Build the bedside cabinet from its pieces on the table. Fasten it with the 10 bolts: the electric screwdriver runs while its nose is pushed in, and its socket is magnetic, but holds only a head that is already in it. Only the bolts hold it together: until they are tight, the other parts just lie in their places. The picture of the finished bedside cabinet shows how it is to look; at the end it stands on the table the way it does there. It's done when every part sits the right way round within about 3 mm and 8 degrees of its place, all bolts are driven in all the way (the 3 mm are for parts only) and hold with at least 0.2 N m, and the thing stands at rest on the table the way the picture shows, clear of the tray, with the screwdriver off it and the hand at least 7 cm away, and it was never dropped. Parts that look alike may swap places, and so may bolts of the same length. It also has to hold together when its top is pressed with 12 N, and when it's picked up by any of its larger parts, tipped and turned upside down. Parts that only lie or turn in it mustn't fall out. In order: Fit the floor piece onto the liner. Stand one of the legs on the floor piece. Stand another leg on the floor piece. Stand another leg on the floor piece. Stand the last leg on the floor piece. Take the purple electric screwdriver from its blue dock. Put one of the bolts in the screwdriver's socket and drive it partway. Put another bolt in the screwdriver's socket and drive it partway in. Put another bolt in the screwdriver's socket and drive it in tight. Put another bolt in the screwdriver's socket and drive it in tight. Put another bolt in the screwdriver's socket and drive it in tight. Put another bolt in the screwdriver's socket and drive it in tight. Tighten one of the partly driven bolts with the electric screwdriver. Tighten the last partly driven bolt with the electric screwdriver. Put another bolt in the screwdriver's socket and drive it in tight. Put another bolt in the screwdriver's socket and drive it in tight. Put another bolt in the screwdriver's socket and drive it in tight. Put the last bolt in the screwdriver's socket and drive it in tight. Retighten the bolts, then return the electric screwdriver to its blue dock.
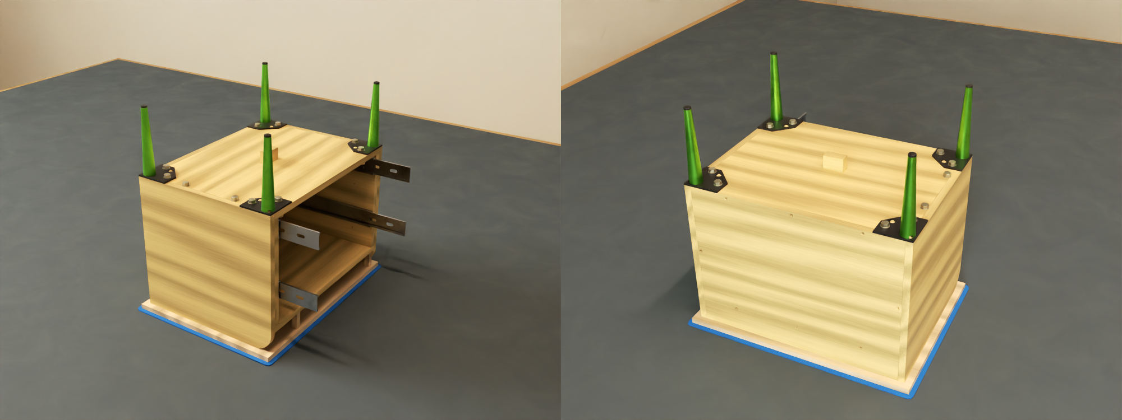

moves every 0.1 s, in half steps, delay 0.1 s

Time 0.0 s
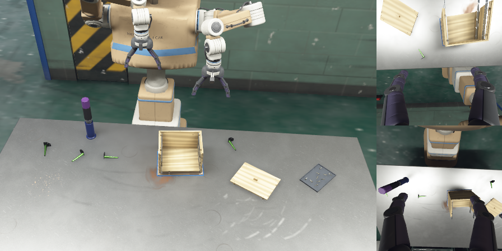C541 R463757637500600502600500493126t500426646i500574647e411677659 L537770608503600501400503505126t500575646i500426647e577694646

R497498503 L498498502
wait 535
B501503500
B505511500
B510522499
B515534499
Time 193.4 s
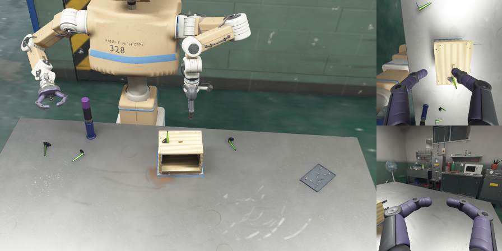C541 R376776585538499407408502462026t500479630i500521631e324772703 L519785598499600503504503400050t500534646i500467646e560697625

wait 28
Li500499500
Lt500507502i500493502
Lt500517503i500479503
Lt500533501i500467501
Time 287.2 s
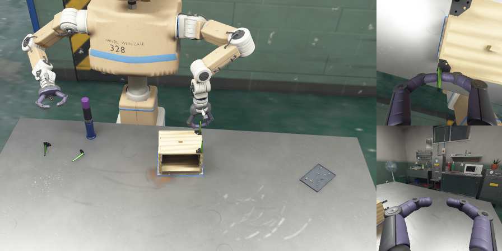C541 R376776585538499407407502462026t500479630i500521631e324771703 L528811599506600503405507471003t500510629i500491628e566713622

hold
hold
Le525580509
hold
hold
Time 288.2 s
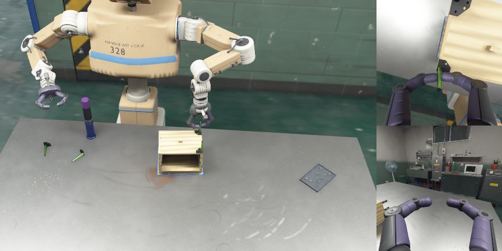C541 R376776585538499407408502462026t500479630i500521631e323773702 L528812599506600502405507471003t500510629i500491627e569723623

hold
hold
Lt500491495
hold
hold
hold
Li500518487
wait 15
Li500517488
hold
hold
hold
Lt500493496i500514490
Lt500497499i500506497
Lt500501500i500499500
Lt500503500i500497500
Lt500505500i500495500
Lt500513500i500488501
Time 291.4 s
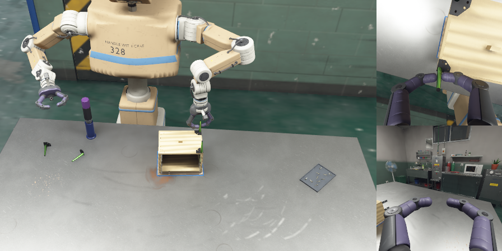C541 R376776585538499407407502462026t500479630i500521631e323773702 L528812599506600503405507471008t500513629i500488628e569723623

Li500490502
Lt500506501i500493502
hold
Li500499501
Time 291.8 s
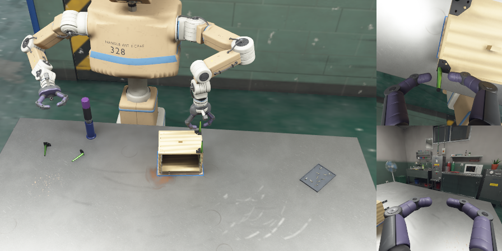C541 R376776585538499407407502462026t500479630i500521631e323773702 L528812599506600503405507471029t500524630i500478630e569723623

Li500499501
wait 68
R500494502500498502500t500501500i500499500 L500494502t500501500i500499500
R500480502497492510500t500503499i500496498 L502480502e498482502
R500468504495484522500t500506498i500492496 L500462500t500502500i500498500e498462504
R502482504490472539500t500508497i500488495 L500444500t500501500i500499500e494446508
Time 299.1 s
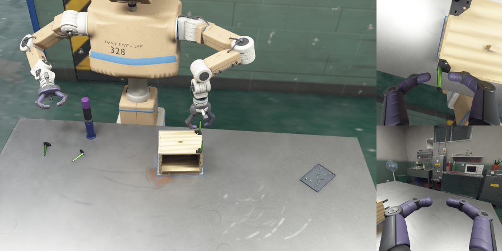C541 R376774585540499408408499460024t500480630i500520630e321771701 L528810599506600503405507471031t500524630i500477631e569722624

R504504502487462551500i500491497 L498434500t500501500i500499500e493436510
R504522500481458559500t500496502i500505503 L500440502e493442512
R504526502477458559500 L500454502e493454510
R504530504471458558500 L500476504
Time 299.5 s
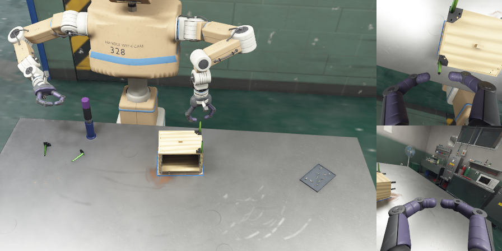C541 R377775586559508420426467442009t500486628i500511627e313757695 L528799599506600502405507471033t500525630i500475631e568710626

R506530504467460556500 L500490502
R508530504463460556500
R508532504459460552500 L502498502
R508534504455462551500
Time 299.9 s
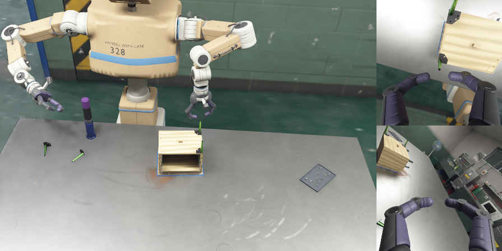C541 R378782586574519436464430438021t500481630i500518630e310752687 L528796599506600502405507471033t500525630i500475631e567707627

R508534506453464549500
R508534508451464549500
R508534508450464545500
R510534505448464543500
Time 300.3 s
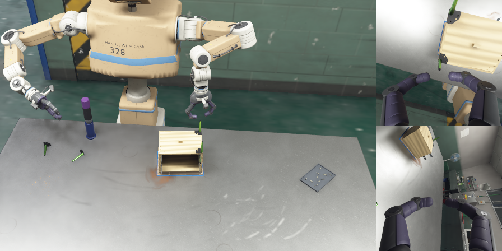C541 R380789586582527449507408462021t500481630i500518630e311754680 L528796599507600503405507471033t500525630i500475631e567707627

R512536505446464543500
R512536505446464543500
R510534505446464543500
R510536505444464541500
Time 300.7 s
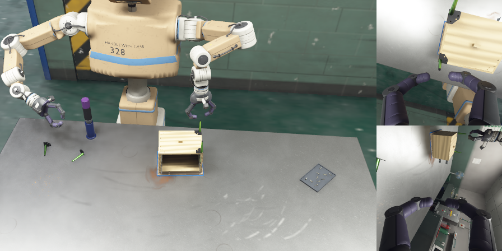C541 R382797587584534459539408503021t500481630i500518630e313756674 L528796599507600503405507471033t500525630i500475631e567707627

R510536505444462541500
R510536505446462541500
R510534503446460541500
R510536503446460541500
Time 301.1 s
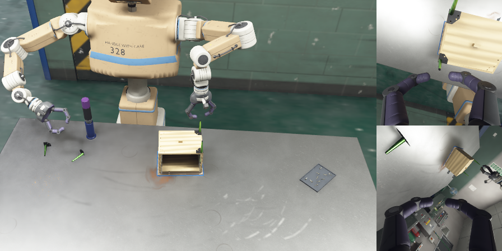C541 R384804588583544466555432548021t500481630i500518630e314757669 L528796599507600503405507471033t500525630i500475631e567707627

R510534503450458541500
R510534503450456543500
R510532503452454543500
R510530505456452545500
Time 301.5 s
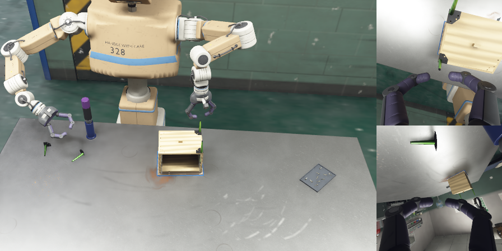C541 R387812588578555472550471582021t500481630i500518630e316758663 L528796599507600503405507471033t500525630i500475631e567707627

R510528505460452544500
R510526505465450546500
R512528505469448548500
R512526503475446549500
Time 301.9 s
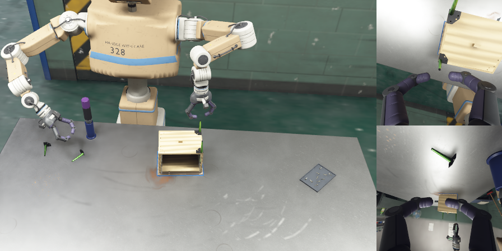C541 R389819590568571479521509597021t500481630i500518630e319757656 L528796599507600503405507471033t500525630i500475631e567707627

R512526503479444551500
R512526503485444551500
R512526503489444551500
R514528503497444552500e575468410
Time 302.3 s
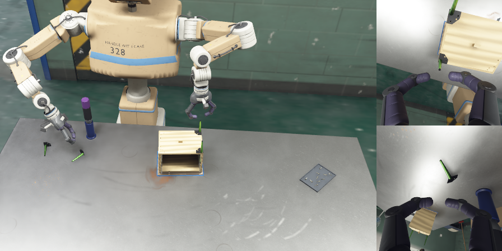C541 R391827592546588489476524594021t500481630i500518630e326755643 L528796599507600503405507471033t500525630i500475631e567707627

R514530503501444552500e589452403
R510532499505448548500e599448408
R504534500506456542500e598460428
R500520500503474526500
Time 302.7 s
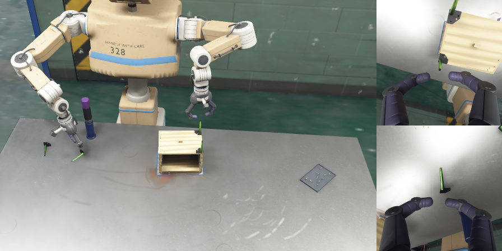C541 R392835593515599501435509576021t500481630i500518630e342748625 L528796599507600503405507471033t500525630i500475631e567707627

hold
R498498504500500502500
hold
R500498502
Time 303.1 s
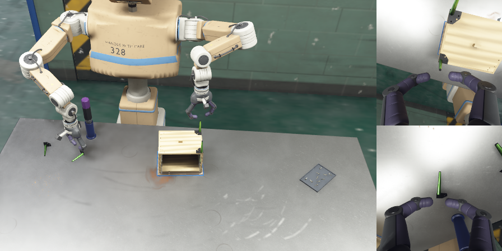C541 R391838593504600504427500568021t500481630i500518630e350745620 L528796599506600503405507471033t500525630i500475631e568707627

hold
hold
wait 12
R500508502
R500524502
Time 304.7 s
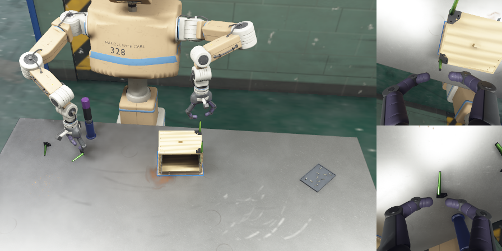C541 R392838593504600504427500568021t500481630i500518630e350745620 L528796599506600503405507471033t500525630i500475631e568707627

R500538504
R498546502
R498546502
R498540502
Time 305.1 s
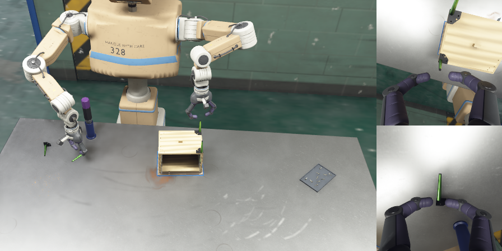C541 R392846593504600504427500568021t500481630i500518630e352749620 L528796599506600503405507471033t500525630i500475631e568707627

R498530502
R500524502
R500514500
hold
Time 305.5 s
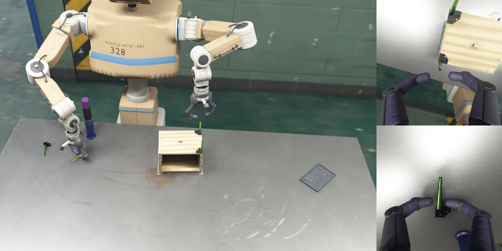C541 R392853593504600504427500568021t500481630i500518630e355753621 L528796599506600503405507471033t500525630i500475631e568707627

hold
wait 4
R498498504
R496498506
R496500506500502500500
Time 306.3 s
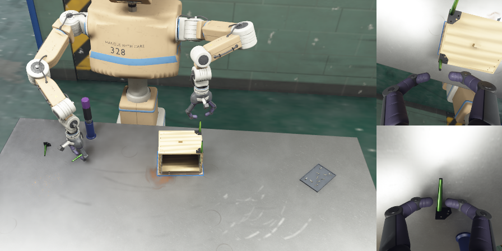C541 R391853593504600504427500568021t500481630i500518630e355754621 L528796599506600503405507471033t500525630i500475631e568707627

hold
R500500502
Rt500506500i500496500
hold
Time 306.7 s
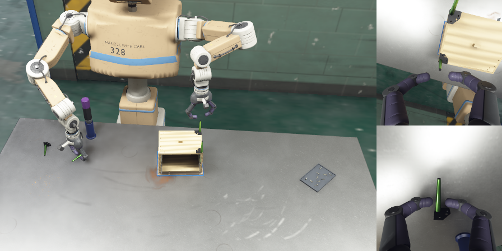C541 R391854593504600504427500569021t500481630i500518630e354754621 L528796599506600503405507471033t500525630i500475631e568707627

Rt500505500i500495500
Rt500503500i500496500
Rt500502500i500496500
Rt500503500i500495500
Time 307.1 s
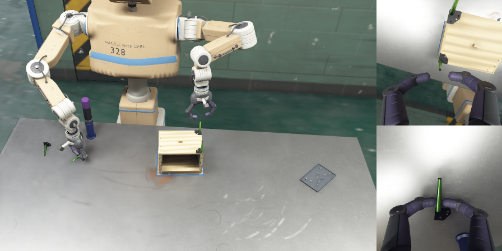C541 R391854593504600504427500569010t500487630i500514630e354754621 L528796599506600503405507471033t500525630i500475631e568707627

Rt500503500
R498500502t500499500i500499500
Rt500501499i500497498
Rt500502498i500495497
R500498502
Rt500503499i500495498
hold
R498500502i500495498
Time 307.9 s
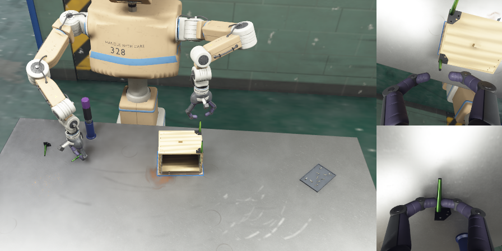C541 R391854593504600504427500569005t500489629i500510630e355754621 L528796599506600503405507471033t500525630i500475631e568707627

hold
R498498504
Rt500503499
R498500502
hold
hold
hold
hold
hold
hold
hold
hold
hold
hold
hold
hold
hold
hold
hold
hold
hold
hold
hold
hold
hold
hold
hold
hold
hold
hold
hold
hold
hold
hold
hold
hold
Ri500494497
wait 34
R498494502
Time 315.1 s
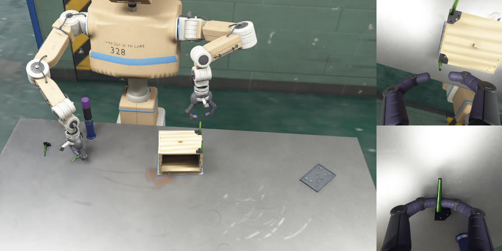C541 R391854593504600504427500569004t500489629i500510630e354754621 L528796599506600503405507471033t500525630i500475631e568707627

R498474502
R500452502
R504438502
R512434501
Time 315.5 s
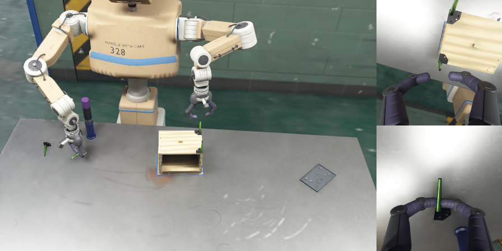C541 R391848593504600504427500569005t500489630i500510630e353752621 L528796599506600503405507471033t500525630i500475631e568707627

R528438498
R542448496i500495498e533460478
R554456495
R560460493t500504498e553464475
